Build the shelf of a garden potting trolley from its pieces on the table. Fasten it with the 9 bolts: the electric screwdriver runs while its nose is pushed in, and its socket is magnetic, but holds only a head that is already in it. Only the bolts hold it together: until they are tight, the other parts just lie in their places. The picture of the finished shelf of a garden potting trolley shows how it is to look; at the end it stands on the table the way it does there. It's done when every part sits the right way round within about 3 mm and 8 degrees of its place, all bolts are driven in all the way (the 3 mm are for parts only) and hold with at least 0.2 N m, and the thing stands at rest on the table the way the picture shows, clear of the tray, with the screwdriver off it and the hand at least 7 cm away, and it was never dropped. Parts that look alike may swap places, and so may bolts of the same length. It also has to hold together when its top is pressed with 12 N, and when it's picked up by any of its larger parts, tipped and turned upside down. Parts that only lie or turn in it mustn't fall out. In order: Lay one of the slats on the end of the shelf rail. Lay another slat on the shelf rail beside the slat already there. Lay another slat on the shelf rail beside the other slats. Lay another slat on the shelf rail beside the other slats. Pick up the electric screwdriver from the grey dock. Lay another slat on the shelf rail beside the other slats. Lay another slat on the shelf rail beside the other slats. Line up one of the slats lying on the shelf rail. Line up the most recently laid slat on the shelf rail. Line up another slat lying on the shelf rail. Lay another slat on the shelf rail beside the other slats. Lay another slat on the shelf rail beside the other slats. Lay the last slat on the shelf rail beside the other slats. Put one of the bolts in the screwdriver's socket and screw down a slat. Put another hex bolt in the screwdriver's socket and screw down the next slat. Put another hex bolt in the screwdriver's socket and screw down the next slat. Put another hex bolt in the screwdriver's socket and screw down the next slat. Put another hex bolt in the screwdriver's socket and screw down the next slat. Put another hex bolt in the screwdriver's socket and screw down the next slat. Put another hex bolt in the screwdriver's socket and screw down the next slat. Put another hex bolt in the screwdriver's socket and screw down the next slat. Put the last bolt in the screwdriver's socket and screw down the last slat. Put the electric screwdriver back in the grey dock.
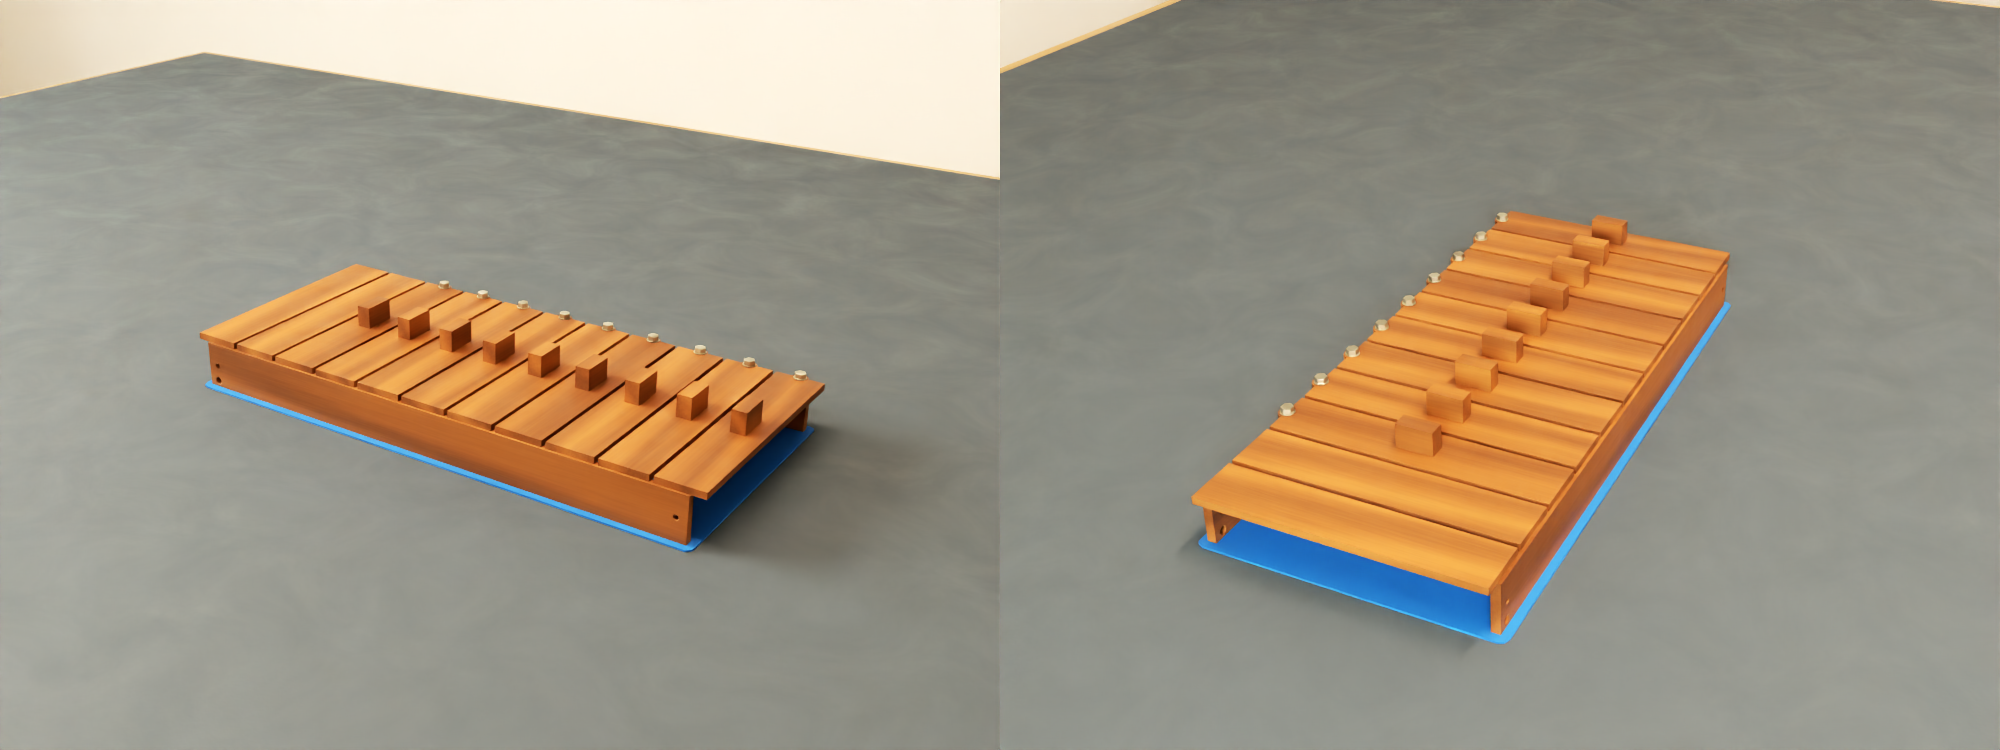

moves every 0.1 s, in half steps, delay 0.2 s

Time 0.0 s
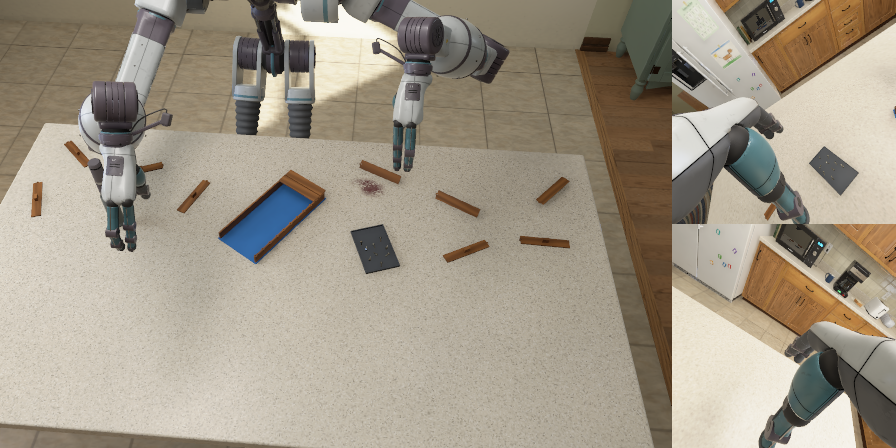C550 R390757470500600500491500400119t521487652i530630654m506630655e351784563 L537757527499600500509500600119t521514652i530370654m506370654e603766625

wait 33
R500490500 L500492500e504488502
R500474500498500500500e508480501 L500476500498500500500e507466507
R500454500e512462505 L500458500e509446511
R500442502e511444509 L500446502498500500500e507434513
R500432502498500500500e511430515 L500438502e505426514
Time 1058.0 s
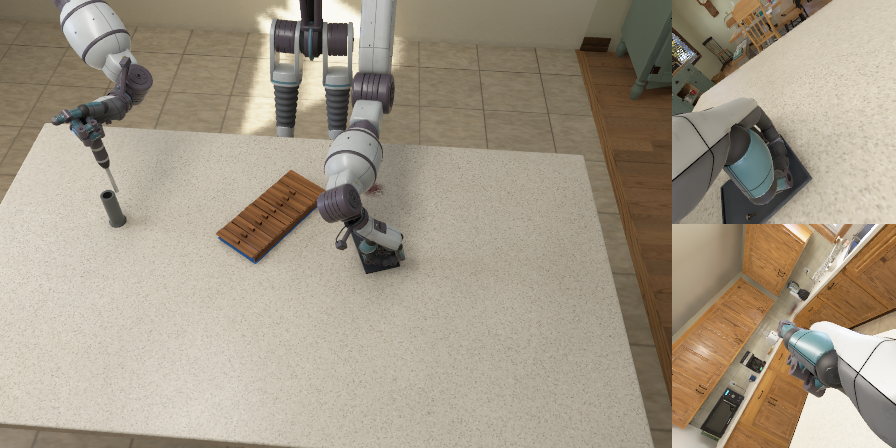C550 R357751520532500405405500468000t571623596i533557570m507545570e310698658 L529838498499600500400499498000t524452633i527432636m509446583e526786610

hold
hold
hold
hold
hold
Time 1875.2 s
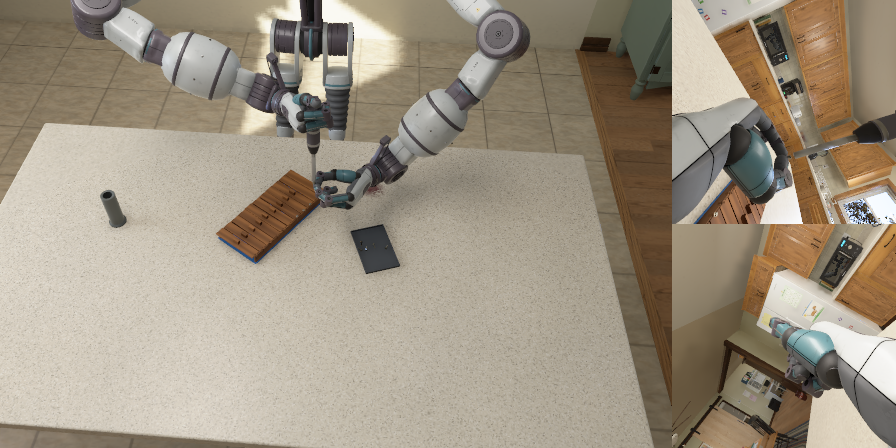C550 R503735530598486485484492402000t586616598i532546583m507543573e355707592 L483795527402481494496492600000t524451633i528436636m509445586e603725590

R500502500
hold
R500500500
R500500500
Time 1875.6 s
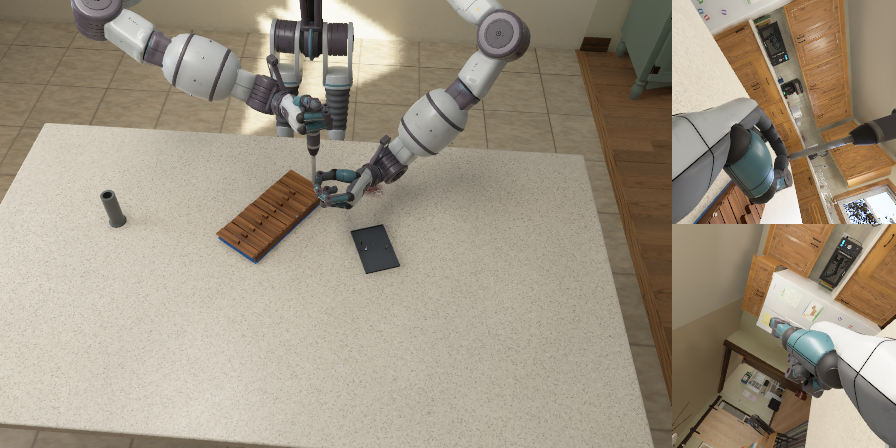C550 R503736530598486485484492402000t586616598i532546583m507543573e355708592 L483794527402481494496492600000t524451633i528436636m509445586e603725590

hold
R500500500
hold
hold
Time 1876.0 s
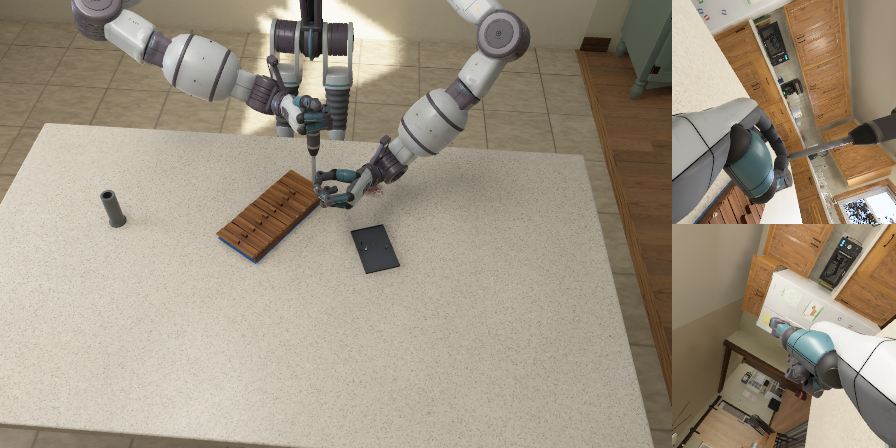C550 R503736530598486485484492402000t586616598i532546583m507543573e355708592 L483794527402481494496492600000t524451633i528436636m509445586e603725590

hold
hold
Li500501499
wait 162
L500502500t500499499i500501500
Lt500499500i500501500
Lt500501500i500499500
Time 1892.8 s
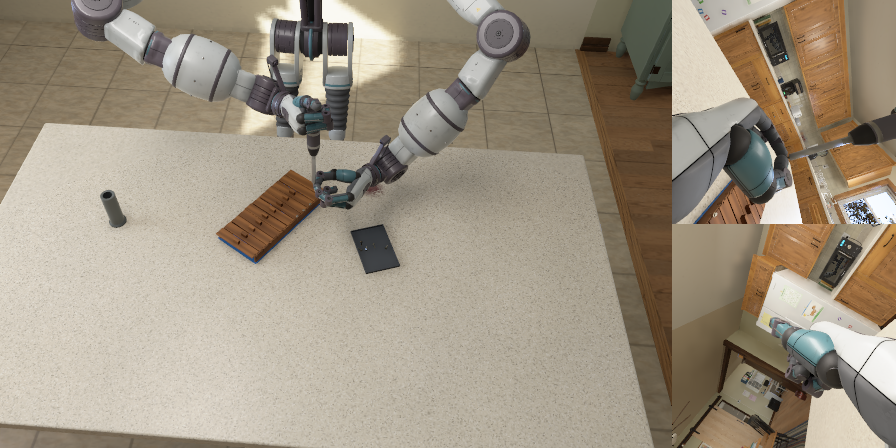C550 R503736529598486485484492402000t586616598i532546583m507543573e355708592 L483794527402481494496492600000t524451633i528435636m509445587e603725590

hold
Lt500502500i500498500
Lt500503500i499497500m500500501
Lt500506500i499493500m500500503
Li499493500m500500505
Lt500503500m499501504
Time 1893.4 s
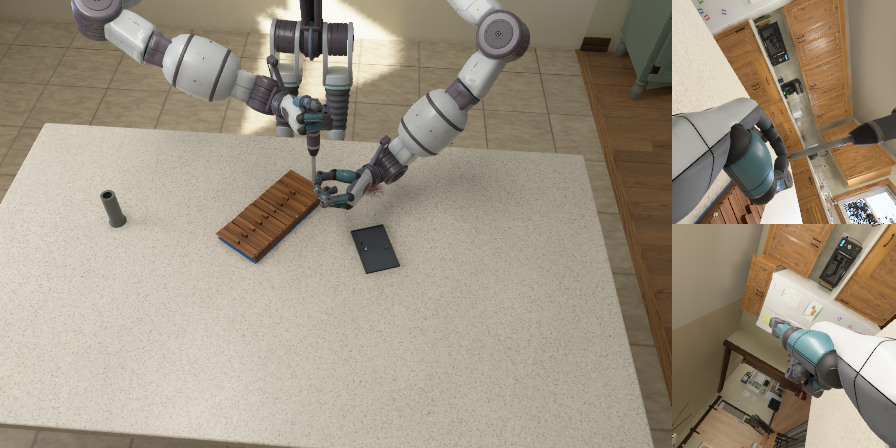C550 R503736529598486485484492402000t586616598i532546583m507543573e355708592 L483795527402481494496492600000t524453633i528433636m509445587e603725590

Lm499500503
hold
hold
R498498500
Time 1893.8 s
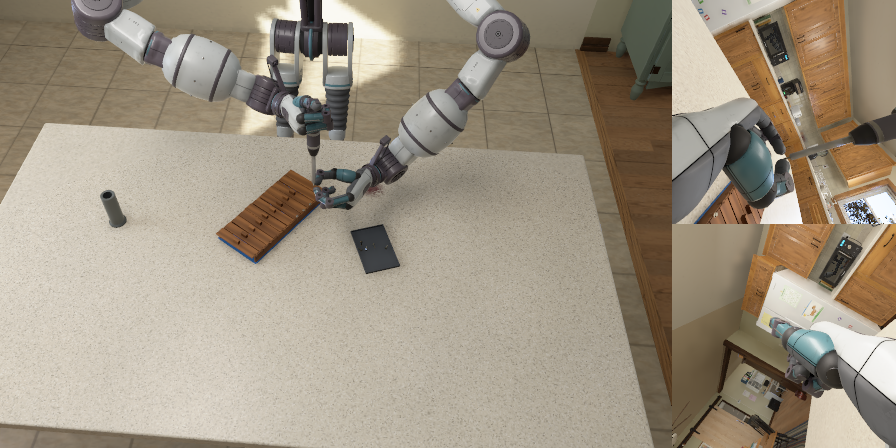C550 R503736529598486485484492402000t586616598i532546583m507543573e355708592 L483795527402481494496492600001t524458633i527427636m508446592e603725590

R492492501
R482488500
R466490499
R454500500500498502500e466488525
R452514500500490502500
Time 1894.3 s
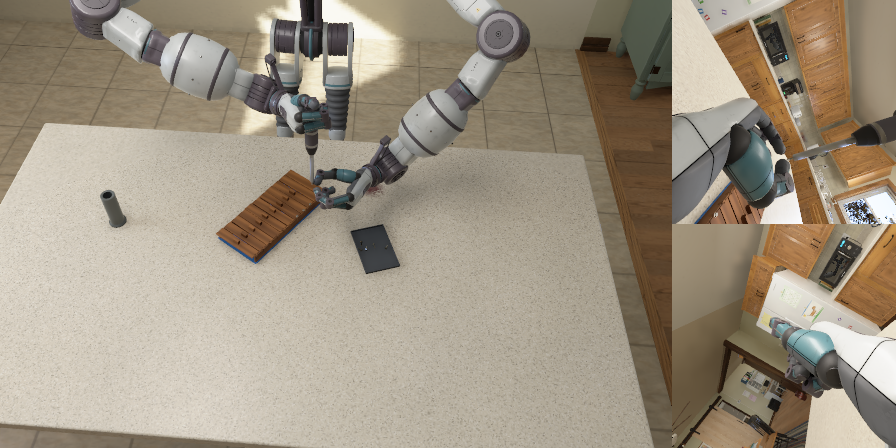C550 R501735529598486485484492402000t586616598i532546583m507543573e354707593 L483795527402481494496492600001t524458633i527426636m508446592e603725590

R460530501502482502500
R470552505504474502500e481510518
R479566508504466502500
R483572509504464504500e511496489
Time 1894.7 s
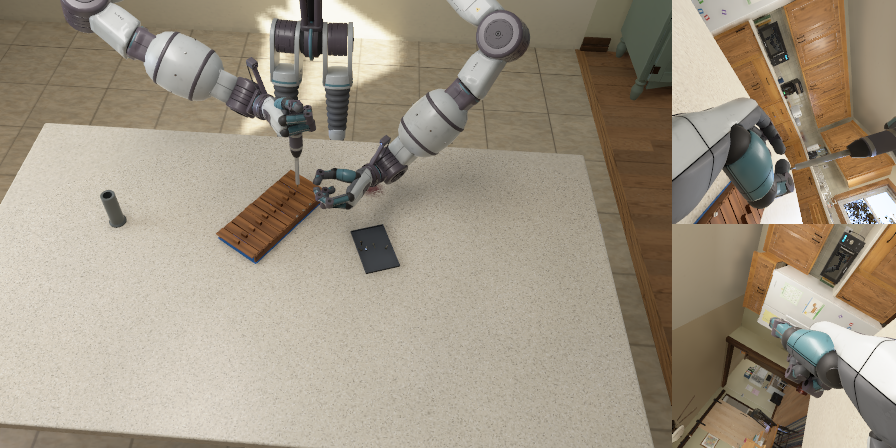C550 R492738530599486492491493401000t586616598i532546583m507543573e346707599 L483795527402481494496492600001t524458633i527426636m508446592e603725590

R485572509504464504500
R485570511504464504500e539478465
R487570511504466504500
R491560509502472504500
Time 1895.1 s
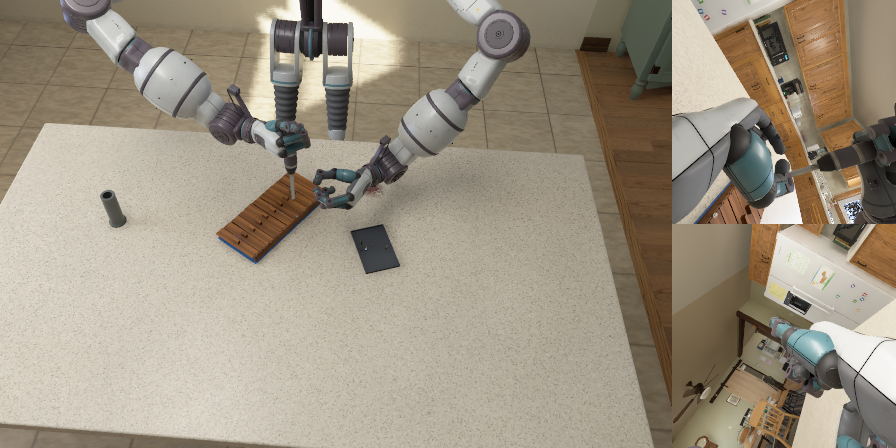C550 R488753533598486516516496401000t586616598i532546583m507543573e348707598 L483794527402481494496492600001t524458633i527426636m508446592e603725590

R493554507500480502500e530516479
R496544504500488502500e516532495
R498536502
R500524502
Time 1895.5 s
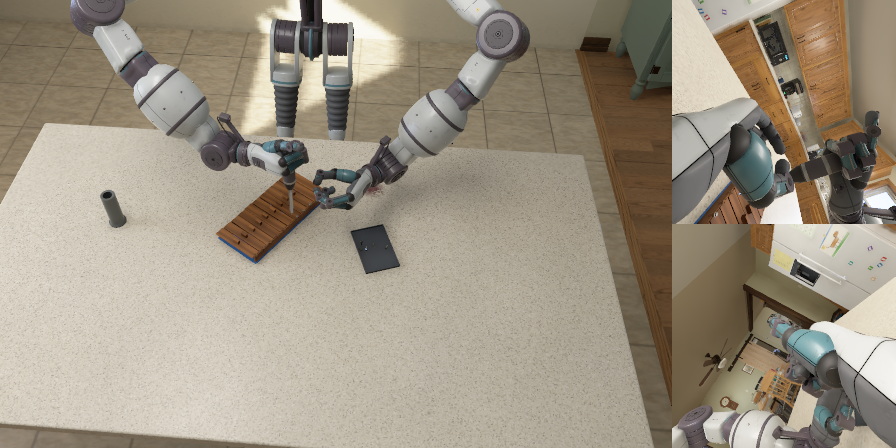C550 R485767536592486536536498407000t586616598i532546583m507543573e356708592 L483795527402481494496492600001t524458633i527426636m508446592e603725590

R500516500
hold
hold
hold
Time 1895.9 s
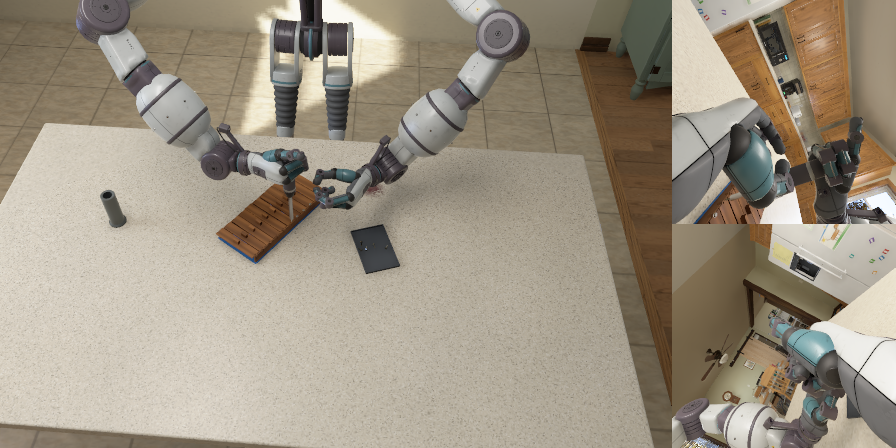C550 R485773536592486538538499407000t586616598i532546583m507543573e357712592 L483794527402481494496492600001t524458633i527426636m508446592e603725590

hold
hold
hold
hold
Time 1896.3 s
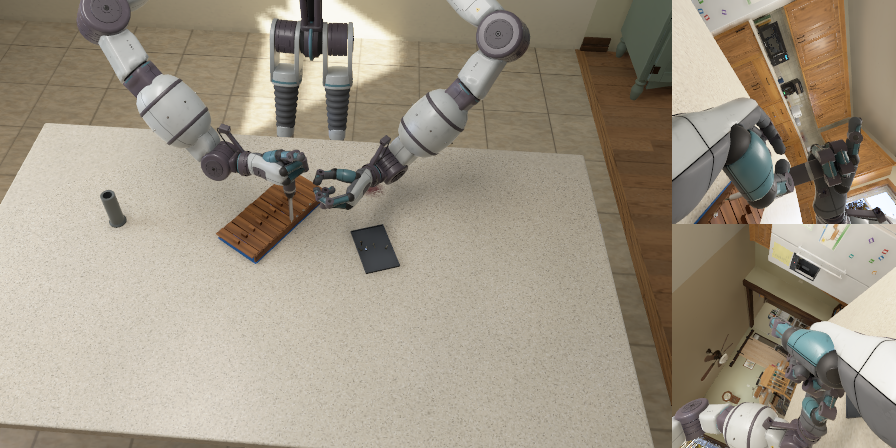C550 R485773536592486537538499407000t586616598i532546583m507543573e357712592 L483795527402481494496492600001t524458633i527426636m508446592e603725590

hold
hold
hold
hold
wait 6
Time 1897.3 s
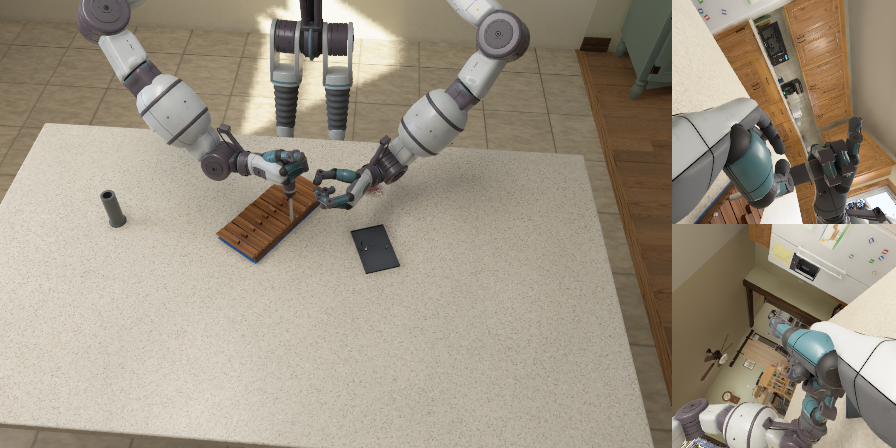C550 R485773536592486537538499407000t586616598i532546583m507543573e357712592 L483795527402481494496492600001t524458633i527426636m508446592e603725590

hold
hold
hold
hold
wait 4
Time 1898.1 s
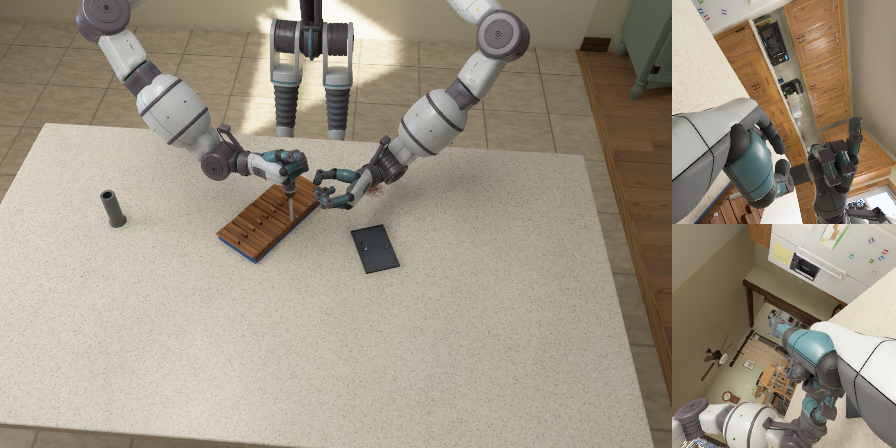C550 R485773536592486537538499407000t586616598i532546583m507543573e357712592 L483795527402481494496492600001t524458633i527426636m508446592e603725590

hold
hold
hold
hold
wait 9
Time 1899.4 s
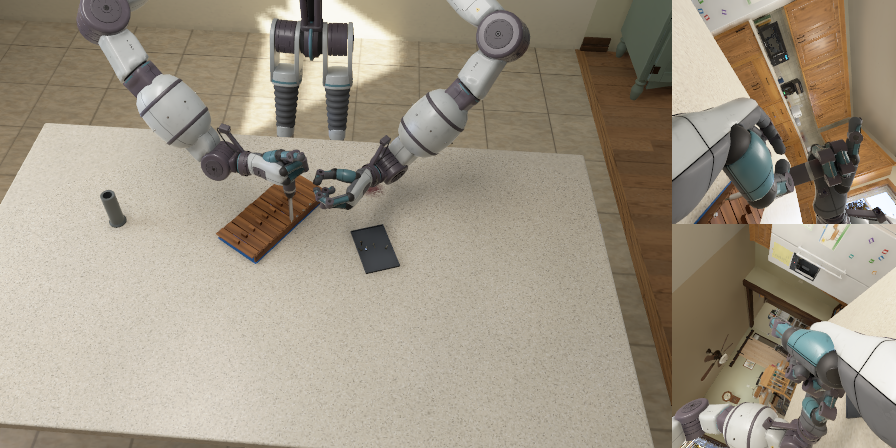C550 R485773536592486537538499407000t586616598i532546583m507543573e357712592 L483795527402481494496492600001t524458633i527426636m508446592e603725590

hold
hold
hold
hold
hold
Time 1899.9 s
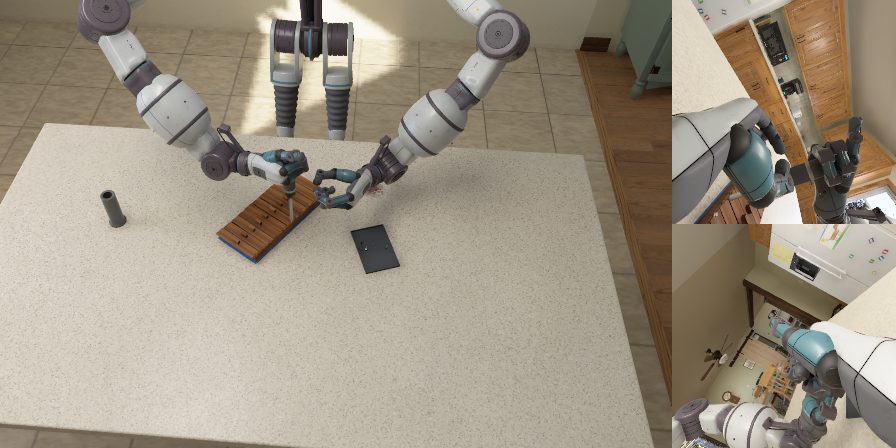C550 R485773536592486537538499407000t586616598i532546583m507543573e357712592 L483795527402481494496492600001t524458633i527426636m508446592e603725590

hold
hold
hold
hold
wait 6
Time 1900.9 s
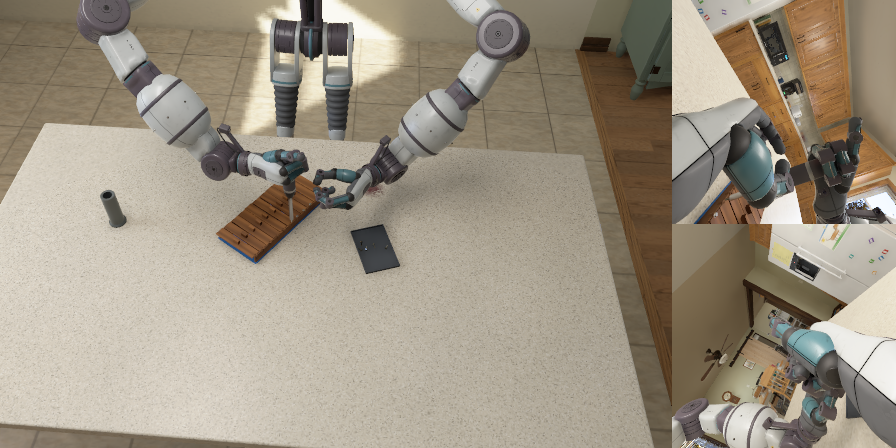C550 R485773536592486537538499407000t586616598i532546583m507543573e357712592 L483795527402481494496492600001t524458633i527426636m508446592e603725590

hold
hold
hold
hold
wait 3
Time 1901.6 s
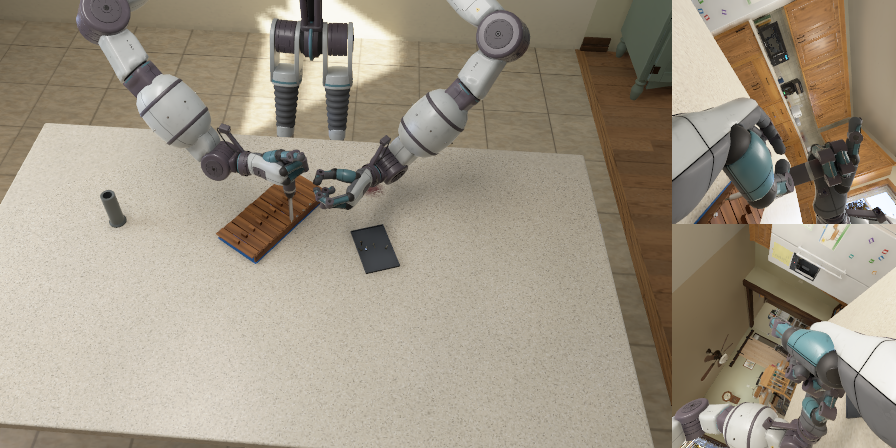C550 R485773536592486537538499407000t586616598i532546583m507543573e357712592 L483795527402481494496492600001t524458633i527426636m508446592e603725590

hold
hold
hold
hold
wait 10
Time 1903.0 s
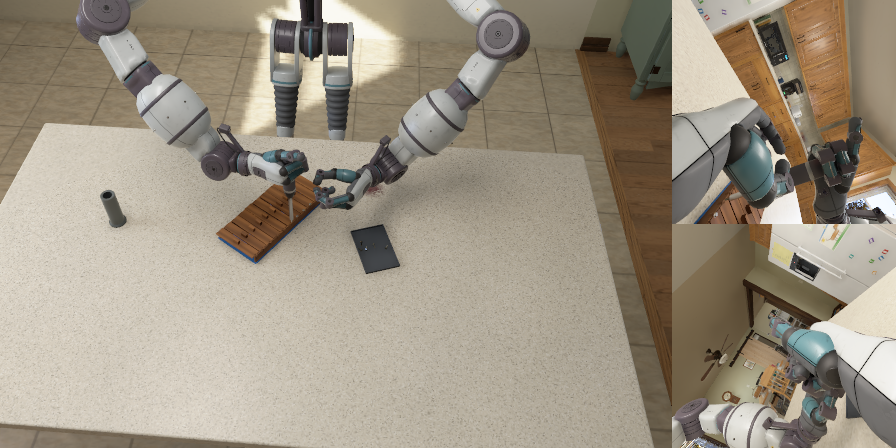C550 R485773536592486537538499407000t586616598i532546583m507543573e357712592 L483795527402481494496492600001t524458633i527426636m508446592e603725590

hold
hold
hold
hold
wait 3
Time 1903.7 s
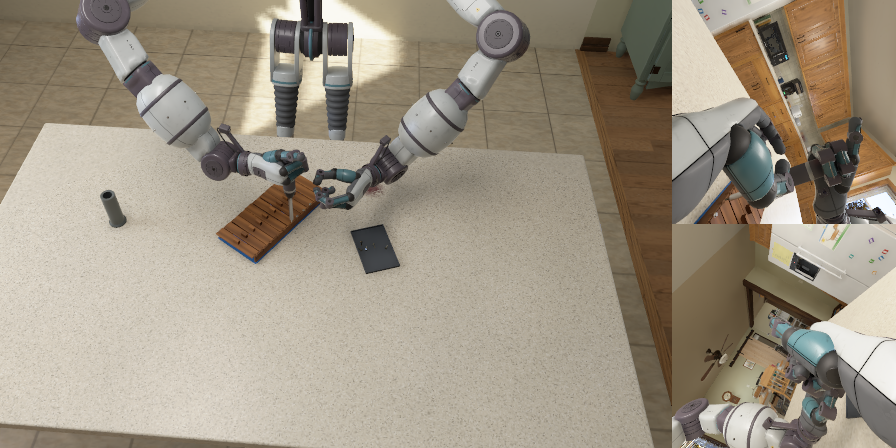C550 R485773536592486537538499407000t586616598i532546583m507543573e357712592 L483795527402481494496492600001t524458633i527426636m508446592e603725590

hold
hold
hold
hold
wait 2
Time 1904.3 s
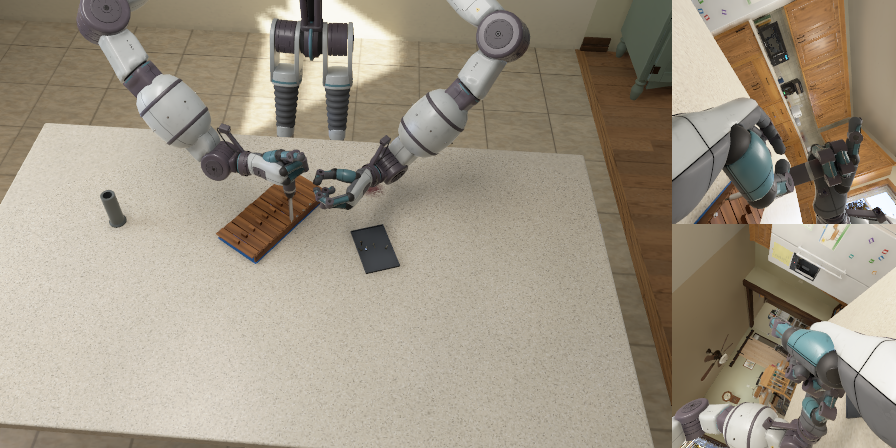C550 R485773536592486537538499407000t586616598i532546583m507543573e357712592 L483795527402481494496492600001t524458633i527426636m508446592e603725590

hold
hold
hold
hold
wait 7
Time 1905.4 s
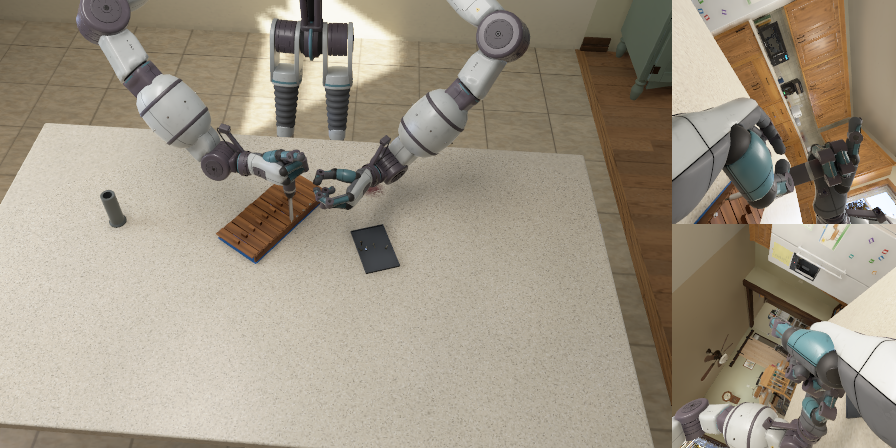C550 R485773536592486537538499407000t586616598i532546583m507543573e357712592 L483795527402481494496492600001t524458633i527426636m508446592e603725590

hold
hold
hold
hold
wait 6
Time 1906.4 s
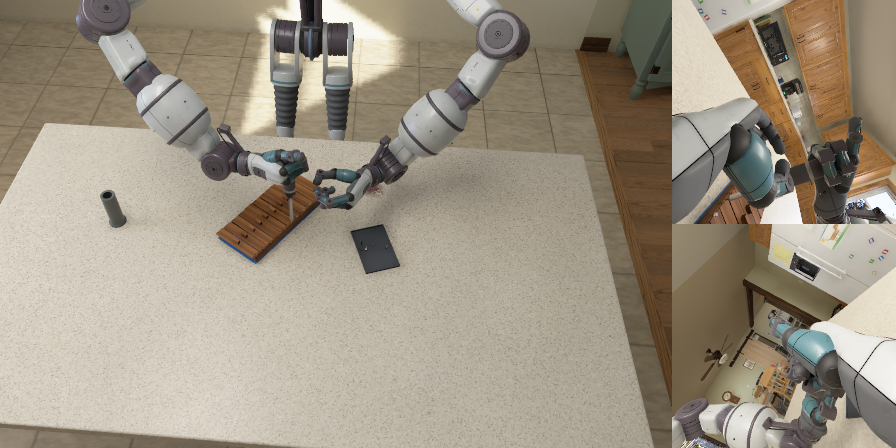C550 R485773536592486537538499407000t586616598i532546583m507543573e357712592 L483795527402481494496492600001t524458633i527426636m508446592e603725590

hold
hold
hold
hold
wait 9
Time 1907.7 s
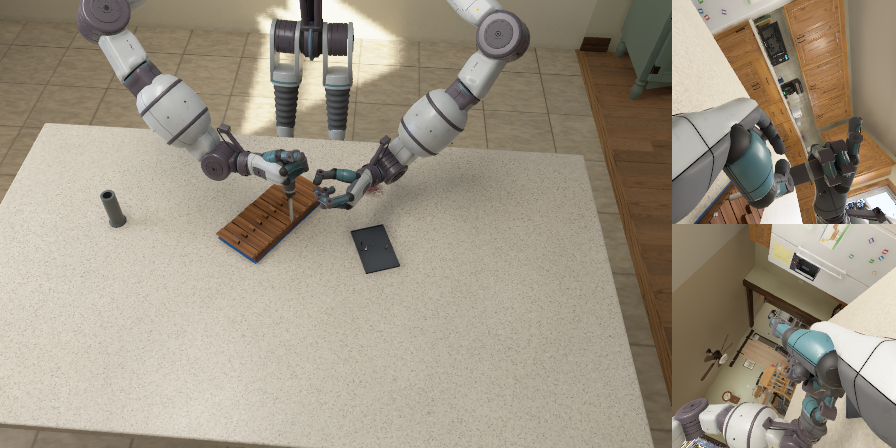C550 R485773536592486537538499407000t586616598i532546583m507543573e357712592 L483795527402481494496492600001t524458633i527426636m508446592e603725590

hold
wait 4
R500500502
R498502504
R496504504
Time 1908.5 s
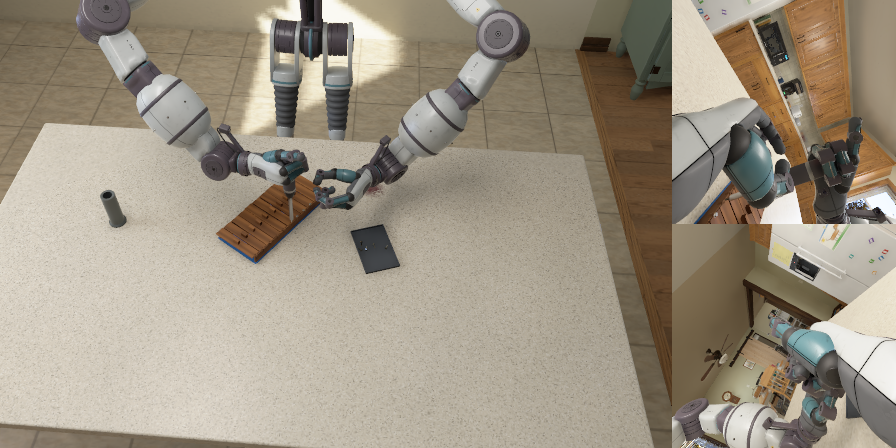C550 R485773536592486537538499407000t586616598i532546583m507543573e357712592 L483795527402481494496492600001t524458633i527426636m508446592e603725590

R494506502
hold
R500502500
R502502500
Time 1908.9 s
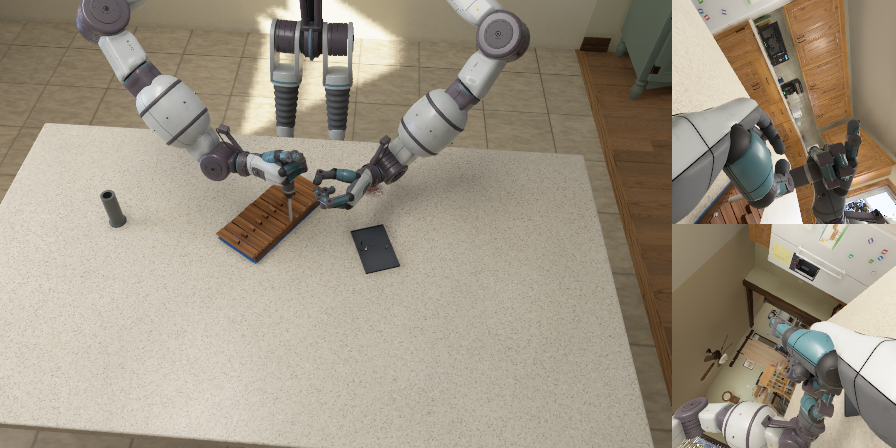C550 R484774537592487537538499407000t586616598i532546583m507543573e357713592 L483795527402481494496492600001t524458633i527426636m508446592e603725590

R500502502
hold
hold
hold
hold
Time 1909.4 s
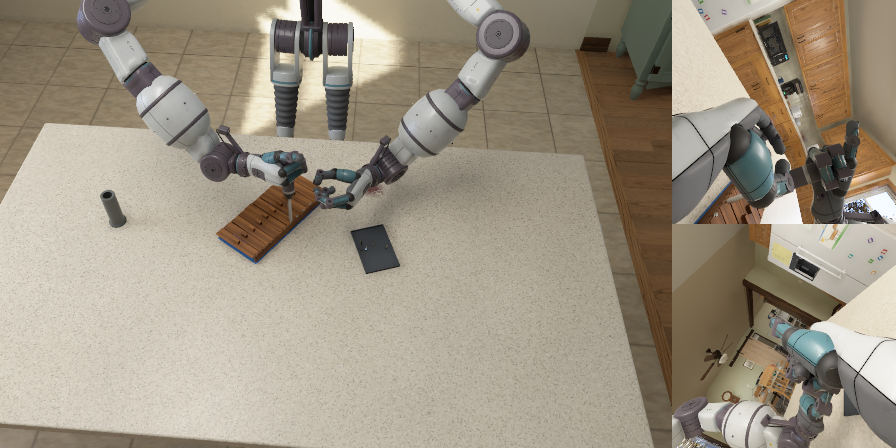C550 R484775537592486537538499407000t586616598i532546583m507543573e357713592 L483795527402481494496492600001t524458633i527426636m508446592e603725590

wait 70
R500500500
R500502500
R500502500
R500502500
R500502500
R500504500
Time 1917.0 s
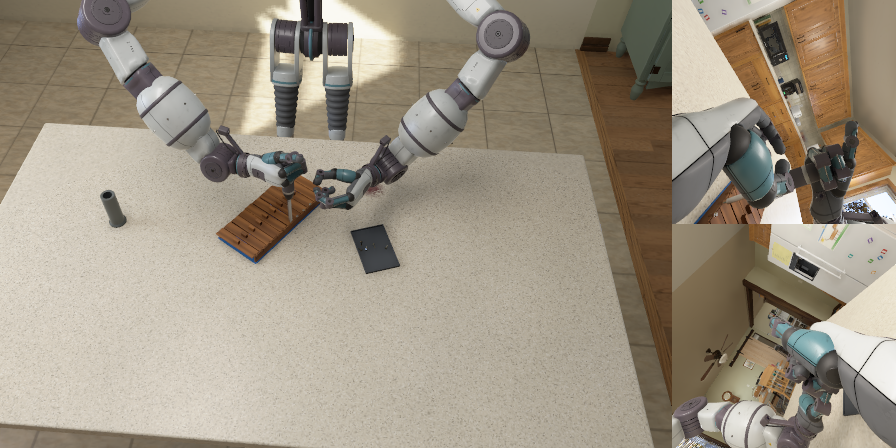C550 R484775537592486537538499407000t586616598i532546583m507543573e357714592 L483795527402481494496492600001t524458633i527426636m508446592e603725590

hold
hold
R500500500
hold
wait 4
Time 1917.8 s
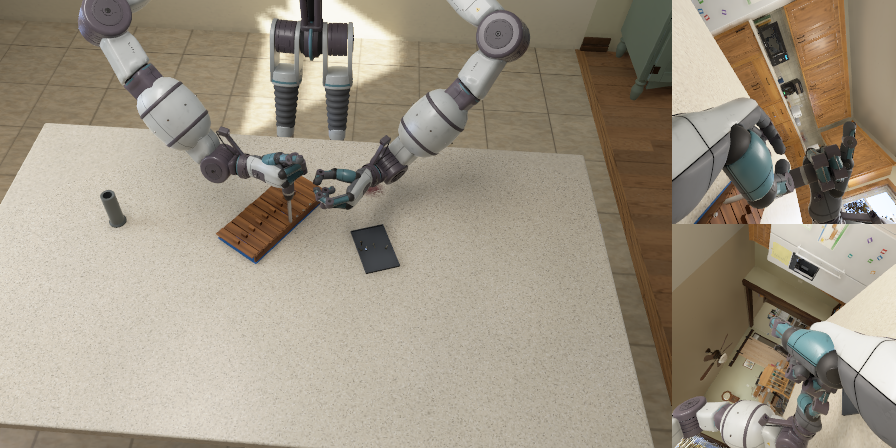C550 R484776537592487537538499407000t586616598i532546583m507543573e358714592 L483795527402481494496492600001t524458633i527426636m508446592e603725590

hold
hold
hold
hold
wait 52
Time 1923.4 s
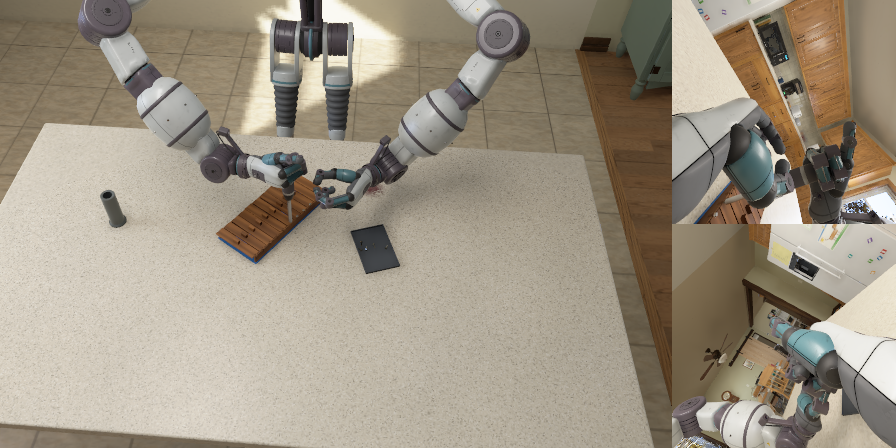C550 R484776537592487537538499407000t586616598i532546583m507543573e357714592 L483795527402481494496492600001t524458633i527426636m508446592e603725590

hold
hold
hold
hold
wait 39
